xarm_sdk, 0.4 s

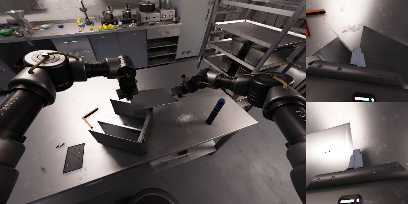R 731 -144 922, 48 35 -80, 35 -92 -19, 0. L 652 156 972, 43 19 -88, 44 -90 1, 0. Base. Camera 131 -1 1486, 68 0 -73, -1 -100 0
right.set_servo_cartesian([731.4, -144.3, 922.3, -167.0, -34.5, 13.5])
right.set_gripper_position(0)
left.set_servo_cartesian([651.8, 155.6, 971.9, 179.1, -28.1, 26.3])
left.set_gripper_position(0)
base.move(0.0, 0.0, 0.0)

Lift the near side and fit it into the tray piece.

right.set_servo_cartesian([724.0, -126.7, 945.1, -169.3, -39.6, 15.5])
left.set_servo_cartesian([645.0, 159.9, 978.4, 173.4, -31.8, 28.1])
